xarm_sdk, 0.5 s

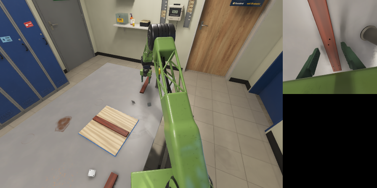R 993 55 38, -1 0 -100, -40 -92 0, 65. Base. Head -5 42. Camera 23 187 748, 74 -7 -67, -9 -100 0
arm.set_servo_cartesian([993.3, 54.8, 37.7, 179.8, 0.8, -23.4])
arm.set_gripper_position(533)
base.move(0.0, 0.0, 0.0)
head.move(-5.1, 42.0)

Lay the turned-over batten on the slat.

arm.set_servo_cartesian([997.1, 53.5, 35.7, 180.0, 0.3, -23.4])
arm.set_gripper_position(509)
base.move(-0.2, 0.1, 0.0)
head.move(-4.9, 42.1)
